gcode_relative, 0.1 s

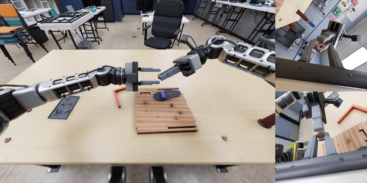R 425 -97 973, -24 87 -43, 87 0 -50, 19. L 426 -75 974, 0 -100 0, 50 0 86, 36. Base. Head 0 47. Camera 120 0 1213, 68 0 -73, 0 -100 0

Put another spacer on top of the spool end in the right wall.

T1 G91 G1 X0.0 Y-3.9 Z-0.4 A-0.8 B0.0 C0.2 S11.1
T2 G91 G1 X0.5 Y5.0 Z0.0
